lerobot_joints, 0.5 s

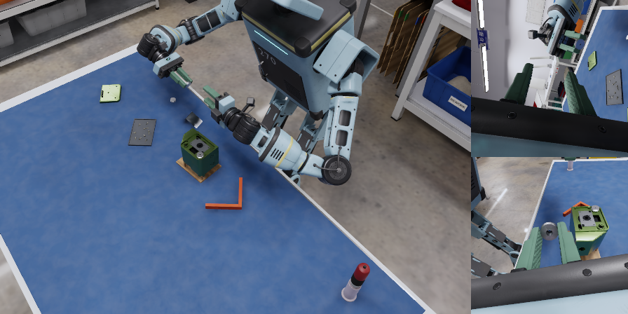R joints 42 45 -13 112 -62 83 -70, 393 -182 262, -16 93 -33, 97 22 15, 23. L joints 62 37 -49 118 -64 36 -142, 412 -17 330, 0 -100 0, 0 0 -100, 45. Torso joints 454. Base. Camera 1017 871 1329, -40 -48 -78, -78 63 1
{"right_j1.pos": 41.7, "right_j2.pos": 45.3, "right_j3.pos": -13.4, "right_j4.pos": 111.6, "right_j5.pos": -61.7, "right_j6.pos": 83.3, "right_j7.pos": -69.6, "right_grip.pos": 21, "left_j1.pos": 62.0, "left_j2.pos": 36.8, "left_j3.pos": -48.9, "left_j4.pos": 117.7, "left_j5.pos": -64.5, "left_j6.pos": 35.8, "left_j7.pos": -141.7, "left_grip.pos": 41, "t1.pos": 453.8, "forward.pos": 0.0, "left.pos": 0.0, "turn_left.pos": 0.0}

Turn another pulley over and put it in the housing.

{"right_j1.pos": 43.1, "right_j2.pos": 35.0, "right_j3.pos": -16.6, "right_j4.pos": 116.7, "right_j5.pos": -64.2, "right_j6.pos": 65.7, "right_j7.pos": -54.2, "right_grip.pos": 0, "left_j1.pos": 62.0, "left_j2.pos": 36.8, "left_j3.pos": -48.9, "left_j4.pos": 117.6, "left_j5.pos": -64.5, "left_j6.pos": 35.8, "left_j7.pos": -141.7, "left_grip.pos": 41, "t1.pos": 453.8, "forward.pos": 0.0, "left.pos": 0.2, "turn_left.pos": 0.0}
